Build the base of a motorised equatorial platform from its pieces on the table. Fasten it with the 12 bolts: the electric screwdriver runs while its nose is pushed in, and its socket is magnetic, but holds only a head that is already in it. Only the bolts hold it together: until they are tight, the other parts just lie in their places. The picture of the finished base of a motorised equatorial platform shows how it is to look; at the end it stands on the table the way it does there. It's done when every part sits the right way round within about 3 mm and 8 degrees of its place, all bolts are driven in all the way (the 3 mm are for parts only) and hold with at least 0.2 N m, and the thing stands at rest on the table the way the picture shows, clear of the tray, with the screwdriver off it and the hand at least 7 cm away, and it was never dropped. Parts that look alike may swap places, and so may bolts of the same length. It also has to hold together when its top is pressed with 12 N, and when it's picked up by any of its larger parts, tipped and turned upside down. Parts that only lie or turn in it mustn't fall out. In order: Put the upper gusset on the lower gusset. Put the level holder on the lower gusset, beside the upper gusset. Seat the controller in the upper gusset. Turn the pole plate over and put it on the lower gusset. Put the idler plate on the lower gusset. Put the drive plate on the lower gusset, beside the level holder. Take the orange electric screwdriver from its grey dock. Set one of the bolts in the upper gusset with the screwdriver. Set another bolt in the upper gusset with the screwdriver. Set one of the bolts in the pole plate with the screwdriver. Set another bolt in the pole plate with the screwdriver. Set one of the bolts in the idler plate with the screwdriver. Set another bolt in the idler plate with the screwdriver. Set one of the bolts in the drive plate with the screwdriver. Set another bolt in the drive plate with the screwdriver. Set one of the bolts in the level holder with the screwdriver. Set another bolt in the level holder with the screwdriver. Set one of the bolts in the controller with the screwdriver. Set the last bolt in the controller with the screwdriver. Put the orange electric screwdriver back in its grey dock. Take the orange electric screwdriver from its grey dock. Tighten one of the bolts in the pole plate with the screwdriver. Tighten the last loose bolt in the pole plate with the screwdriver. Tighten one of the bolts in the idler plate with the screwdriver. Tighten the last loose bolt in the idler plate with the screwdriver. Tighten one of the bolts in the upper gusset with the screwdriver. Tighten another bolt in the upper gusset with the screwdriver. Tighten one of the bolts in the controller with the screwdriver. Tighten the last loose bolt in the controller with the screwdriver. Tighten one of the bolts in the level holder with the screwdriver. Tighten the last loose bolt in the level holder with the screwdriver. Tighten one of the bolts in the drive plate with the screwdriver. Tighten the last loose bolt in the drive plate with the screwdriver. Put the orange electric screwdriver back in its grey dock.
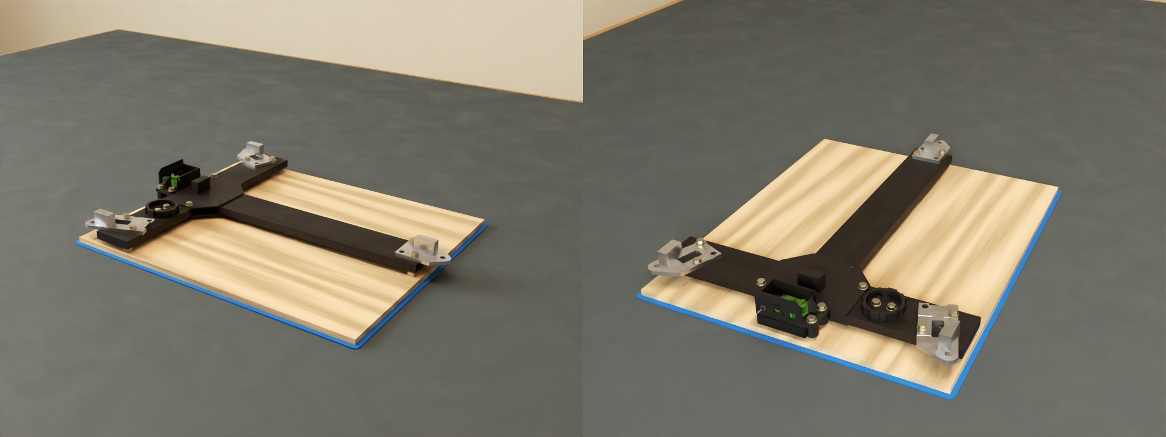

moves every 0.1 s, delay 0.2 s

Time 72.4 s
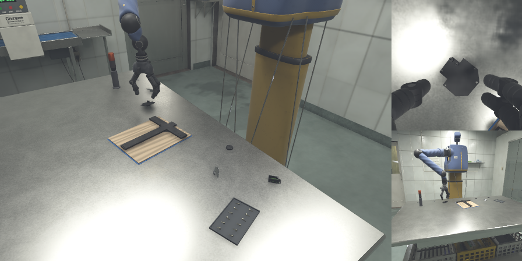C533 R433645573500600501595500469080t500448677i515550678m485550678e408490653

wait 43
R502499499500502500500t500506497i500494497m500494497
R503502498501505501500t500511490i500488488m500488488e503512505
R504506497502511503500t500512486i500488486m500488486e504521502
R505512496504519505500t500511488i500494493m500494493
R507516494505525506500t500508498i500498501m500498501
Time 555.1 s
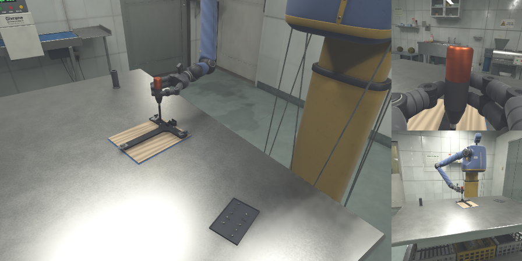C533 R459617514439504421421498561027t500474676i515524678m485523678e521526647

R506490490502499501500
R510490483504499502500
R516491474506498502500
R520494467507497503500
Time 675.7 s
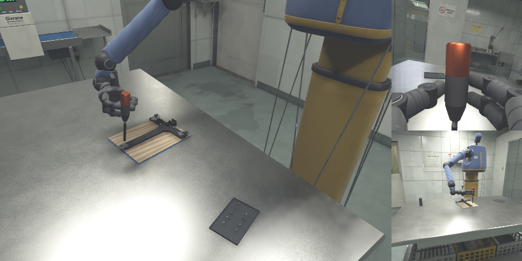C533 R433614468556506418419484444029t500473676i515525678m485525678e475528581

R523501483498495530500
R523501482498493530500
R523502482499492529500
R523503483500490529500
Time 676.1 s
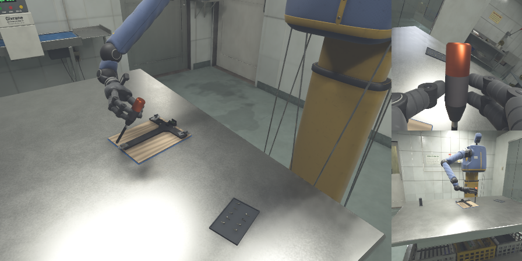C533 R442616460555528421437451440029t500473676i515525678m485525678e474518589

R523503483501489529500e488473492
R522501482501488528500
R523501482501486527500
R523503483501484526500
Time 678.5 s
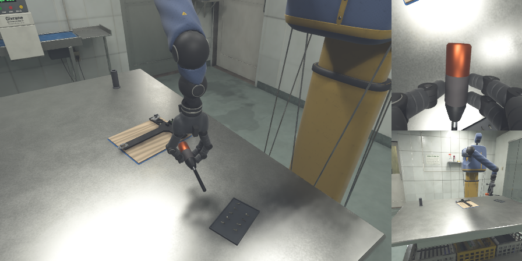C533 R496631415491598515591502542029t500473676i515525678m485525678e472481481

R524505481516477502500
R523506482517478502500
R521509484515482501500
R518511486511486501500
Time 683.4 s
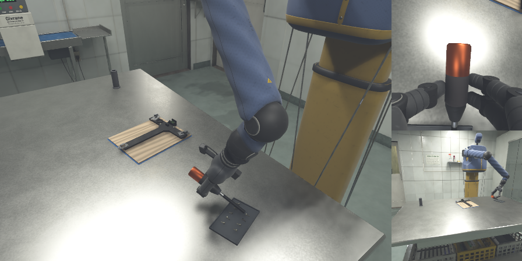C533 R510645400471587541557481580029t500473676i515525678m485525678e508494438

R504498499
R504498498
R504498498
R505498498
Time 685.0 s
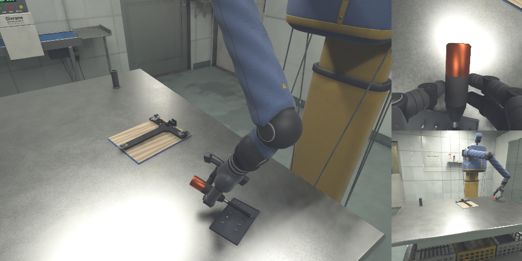C533 R511646390463587533536481591029t500473676i515525678m485525678e515495433

R502499472499474500500i500485495e499511503
R505498474499475500500e497507503
R508497476499476500500e495508506
R510497477499476501500m500484495e492512510
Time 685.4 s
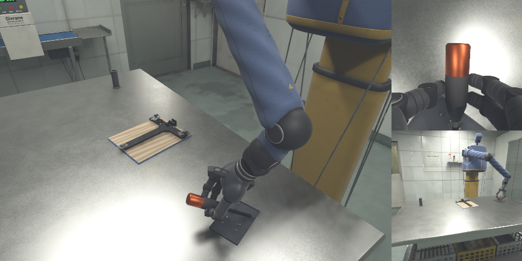C533 R510646379454587519503481598029t500474676i515525678m485525678e515498434

R510498482499478501500e490512511
R511498488499482500500e490511511
R510497493499487500500
R510498497499492500500
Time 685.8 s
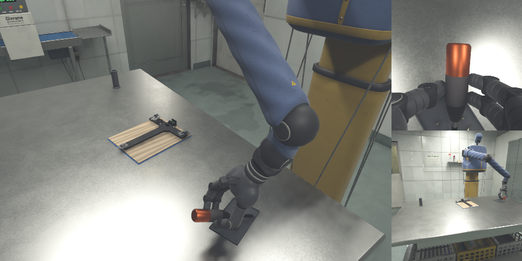C533 R514646369450587501468481593029t500474676i515525678m485525678e511503438

R509499501499495500500
R507498503
R505498503
R503499502
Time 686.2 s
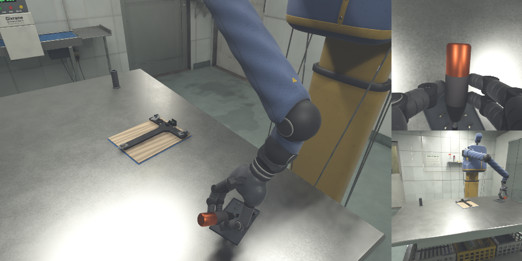C533 R517646369450587496461482590029t500474676i515525678m485525678e510502439

R502499502
hold
hold
hold
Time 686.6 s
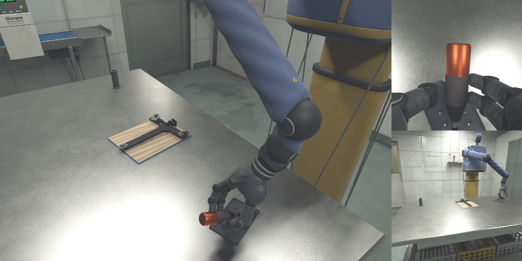C533 R518646369450587496461482590029t500474676i515525678m485525678e510502439

hold
hold
hold
R502498501
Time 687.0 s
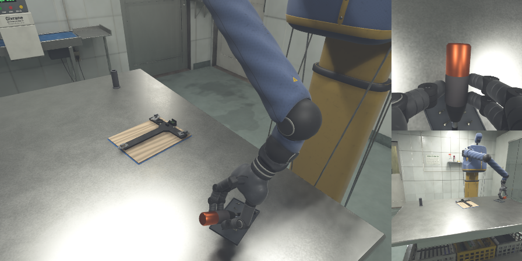C533 R518646369451587496461482590029t500474676i515525678m485525678e510502439

R503498501
R503498501500499500500
R503498501
R503498502
hold
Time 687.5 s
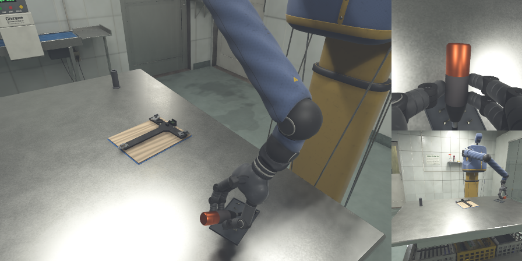C533 R519646369451587495460482590029t500474676i515525678m485525678e510502439

R501498500
hold
hold
Ri500484494
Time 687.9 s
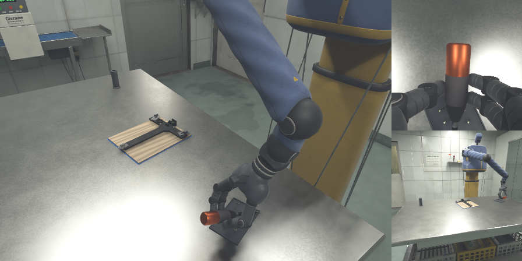C533 R519646370451587495460482590029t500474676i515525678m485525678e510502439

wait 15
R502498500
R503498499500499501500e500506502
R505498497500497501500e499510504
R505499497500496501500
R505499497499496500500e495507507
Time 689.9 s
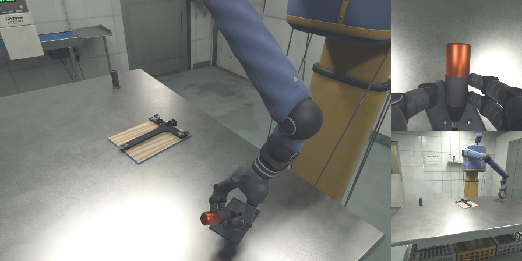C533 R519646369450587495459482590029t500473676i515525678m485525678e510503439

R504498499496496497500
R502499503492496495500
R500499504489494493500
R499498503487493492500
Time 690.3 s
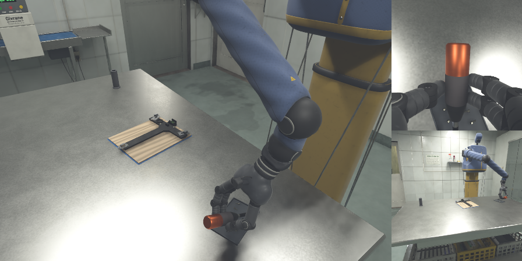C533 R520646368452587490454484587029t500473676i515524678m485525678e507505443

R499498504486493491500
R499498504486493491500
R500498503486493491500e465504549
R500499502486492491500e467511554
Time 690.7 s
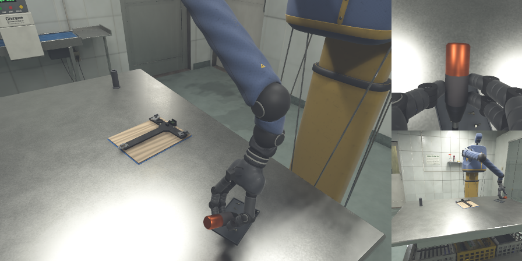C533 R520646368465588469444507583029t500474676i515525678m485525678e489501460

R499499503486492491500e471510551
R499499503486492491500e475514551
R500499503486492491500e479522555
R500498502486492491500e484527556
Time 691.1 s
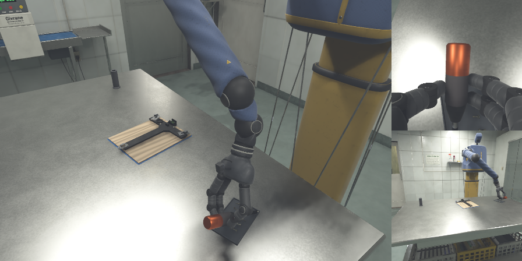C533 R520646368480584449438530573029t500474676i515525678m485525678e477505481

R499499503485492491500e489528552
R499500503485492491500
R499500502485493491500
R500500501485493491500
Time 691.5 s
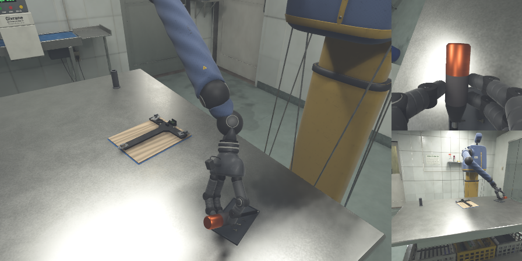C533 R520646369497574432436551558029t500474676i515525678m485525678e472515501

R499500502486492491500
R499499502486492492500
R499499502488494493500
R499499502492496496500
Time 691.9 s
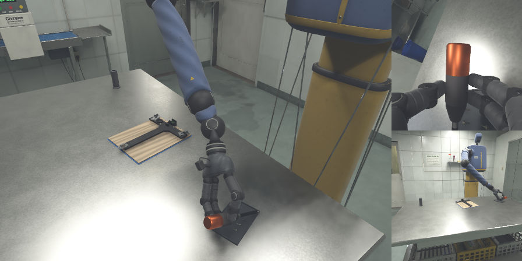C533 R519646369514558420439569539029t500474676i515525678m485525678e472523512

R501498501499500500500
R502498500505504504500
R503497498509505506500
R503497498511506507500
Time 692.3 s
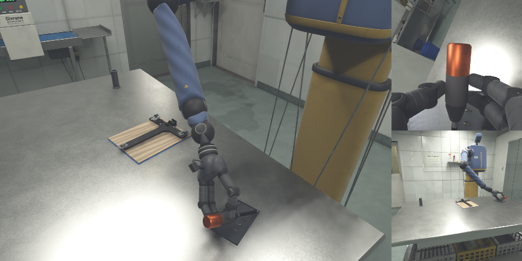C533 R519646369519551416441574532029t500474676i515525678m485526678e472525514

R503496499512506508500
R503496500512506508500
R502496499510506507500
R502496499508504505500i500483494
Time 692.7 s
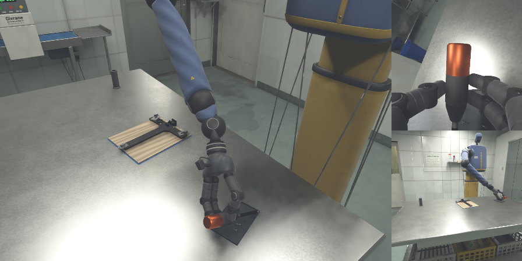C533 R519646369507564424437562547029t500474676i515525678m485525678e471519508

R501495499504502503500
R500494499
R498493500501500500500
R494492500
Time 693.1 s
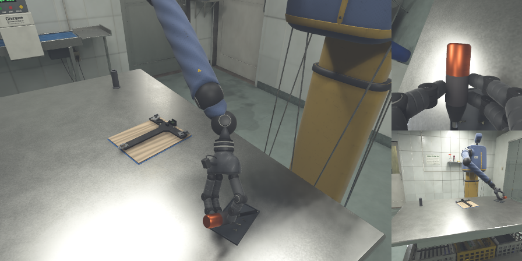C533 R519646369497572431436552557029t500474676i515525678m485526678e472515502

R492493502
R491496503
R492496502
R495497501
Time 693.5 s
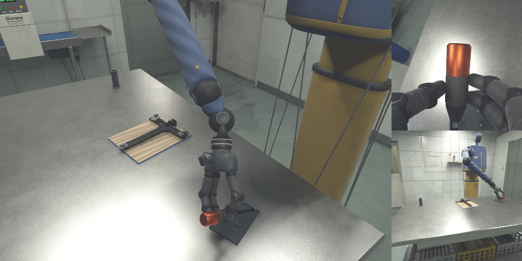C533 R517643369498573432436552557029t500474676i515525678m485526678e470513503

R498497501
hold
hold
hold
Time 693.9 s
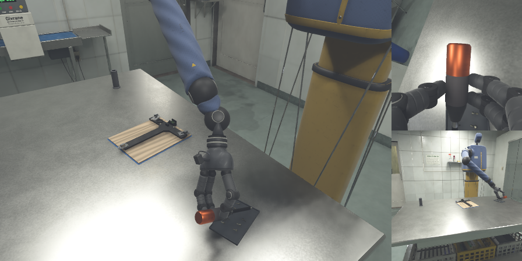C533 R514643370497573432437552557029t500474676i515525678m485526678e470512504

hold
hold
hold
hold
hold
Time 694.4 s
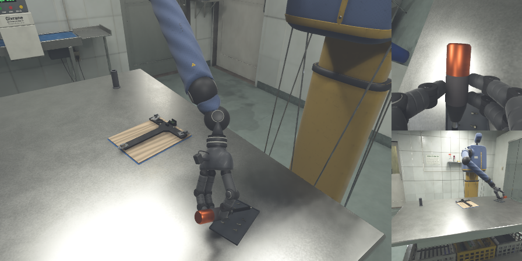C533 R514643370497573432437552557029t500474676i515525678m485526678e470512504

hold
Rt500520493
hold
hold
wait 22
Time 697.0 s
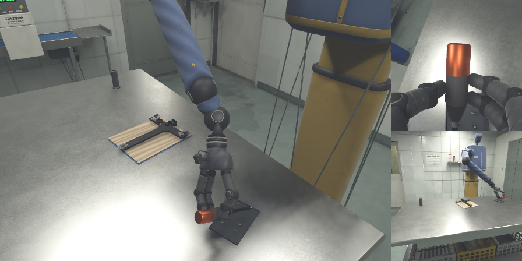C533 R514643370497573432437552557029t500474676i515525678m485526678e470512504

hold
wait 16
R501495500
R501491500t500519493
R501485500
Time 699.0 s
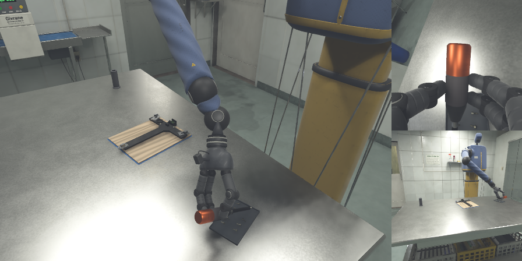C533 R514643370497573432436552557029t500474676i515525678m485526678e470512504

R500479501499502498500e494488504
R497476505498505494500
R492477510498509490500
R484479517496515483500
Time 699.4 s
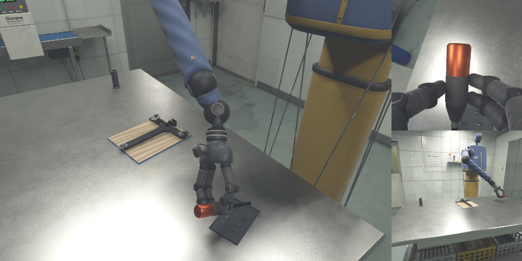C533 R514636370498572431439554558029t500474676i515525678m485525678e468508505

R479483523495520476500
R474489529494524470500
R472493532493526467500
R474496533494526464500e504520564
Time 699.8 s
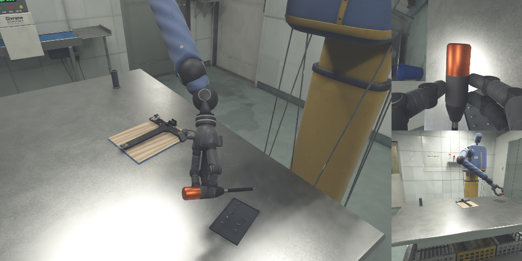C533 R504628380501568426482573566029t500474676i515525678m485526678e464511530

R476496533495525463500m500483494
R475496531495524462500
R474496532496524461500e510514552
R474495532497523461500
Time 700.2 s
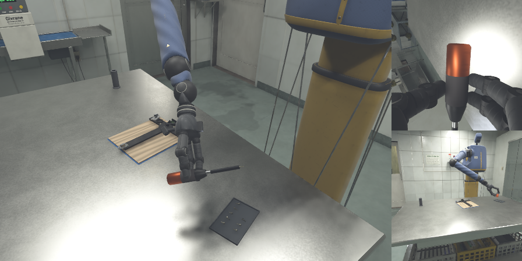C533 R494627393506561421540571558029t500474676i515525678m485526678e465517550

R475494532497522460500
R475494531497521460500
R476493531498519459500e512506536
R476493530499518459500
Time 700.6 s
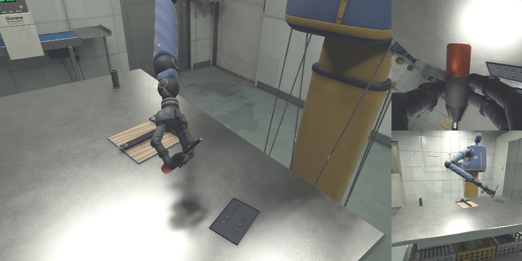C533 R482625407512551415589532531029t500474676i515525678m485525678e470522572

R476493530500517458500
R476494530501516457500
R476493529501515458500
R477493529501514457500e513508521
